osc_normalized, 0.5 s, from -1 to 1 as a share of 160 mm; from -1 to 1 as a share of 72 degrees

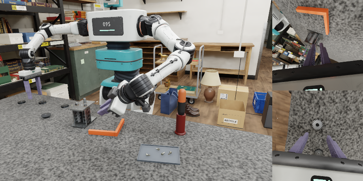R 346 -446 55, 0 0 -100, 98 18 0, 70. L 484 185 124, -20 -80 -56, 85 14 -50, 16. Base. Camera 1063 647 451, -84 -44 -32, -45 89 -3

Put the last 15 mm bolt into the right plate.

[0.000, 0.000, 0.000, 0.000, 0.000, 0.000, -0.09, 0.077, 0.718, -0.180, 0.370, 0.132, 0.247, 0.73, 0.000, 0.000, 0.000]
